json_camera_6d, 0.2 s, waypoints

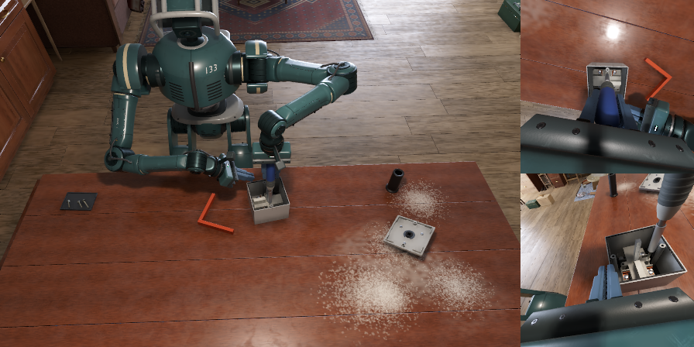R -36 12 1312, 80 23 55, 22 75 -63, 3. L 33 1 1168, 0 64 77, -100 2 -1, 29. Base. Camera 1121, -1 -64 -77
{"right": {"position": [-0.036, 0.012, 1.312], "rotation": [0.555, -0.627, -0.547, 0.224, 0.746, -0.628], "gripper": 0.003}, "left": {"position": [0.033, 0.001, 1.168], "rotation": [0.026, 0.765, -0.644, -1.000, 0.022, -0.015], "gripper": 0.029}, "base": [0.000, 0.000, 0.000]}

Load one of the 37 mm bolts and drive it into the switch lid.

{"right": {"position": [-0.036, 0.012, 1.311], "rotation": [0.555, -0.627, -0.546, 0.221, 0.744, -0.631], "gripper": 0.007}, "left": {"position": [0.033, 0.001, 1.168], "rotation": [0.026, 0.764, -0.645, -1.000, 0.021, -0.015], "gripper": 0.000}, "base": [0.000, 0.000, 0.000]}
